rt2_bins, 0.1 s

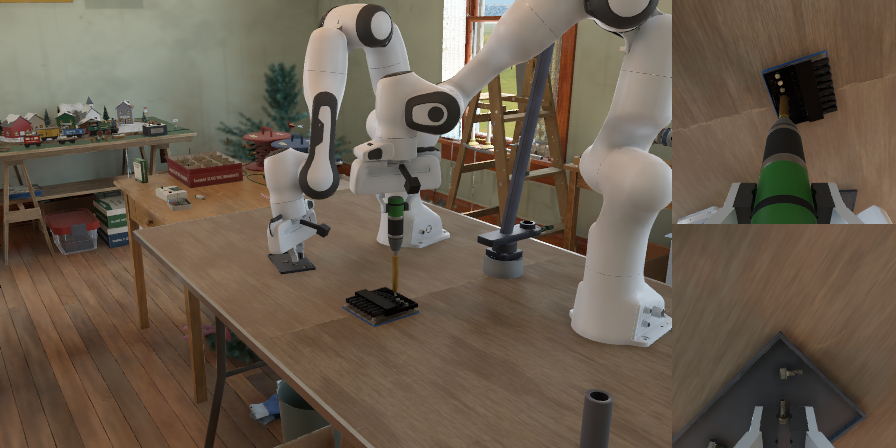R 425 -331 33, -9 15 -98, 85 53 0, 7. L 363 21 242, 0 1 -100, 96 -27 0, 35. Camera 1202 1146 635, -50 -82 -30, -85 52 -2

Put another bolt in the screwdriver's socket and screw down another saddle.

0 128 128 127 128 128 128 228 128 127 127 128 128 128 255
